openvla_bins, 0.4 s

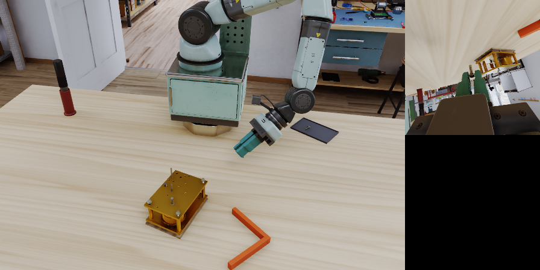R 112 45 1037, -74 65 15, 22 45 -87, 11. Camera 719, 0 -83 -56

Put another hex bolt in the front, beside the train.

58 138 99 126 95 162 0
